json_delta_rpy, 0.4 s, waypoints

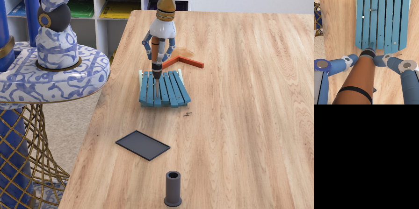R 408 -19 187, -16 4 -99, 91 -39 -16, 29, tips 0 -25 145, 18 11 144, -18 13 144. Base. Camera 531 -1639 903, -7 87 -48, 100 8 0

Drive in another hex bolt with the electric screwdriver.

{"arm": {"position": {"x": -0.8, "y": 0.1, "z": 1.2}, "rotation": {"roll": 0.1, "pitch": 0.5, "yaw": 0.0}, "grip": 0.10, "thumb": {"thumb_x": -1.0, "thumb_y": 23.0, "thumb_z": -12.0}, "index": {"index_x": -16.9, "index_y": -8.1, "index_z": -8.0}, "middle": {"middle_x": 22.0, "middle_y": -18.0, "middle_z": -15.0}}, "base": {"forward": 0.0, "left": 0.1, "turn_left": 0.0}}
